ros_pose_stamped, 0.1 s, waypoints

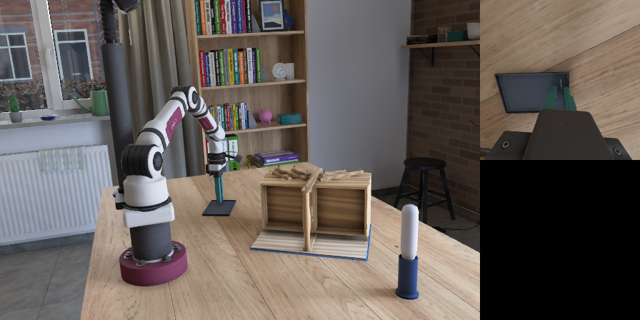R 271 434 19, 0 0 -100, 52 86 0, 12. Camera -18 -1036 523, 24 94 -23, 96 -26 -6
pose: {position: {x: 0.2707, y: 0.4336, z: 0.0191}, orientation: {x: 0.267, y: 0.964, z: -0.001, w: 0.002}}
gripper: {position: 0.0121}

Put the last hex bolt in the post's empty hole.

pose: {position: {x: 0.2679, y: 0.4282, z: 0.0201}, orientation: {x: 0.270, y: 0.963, z: 0.000, w: -0.004}}
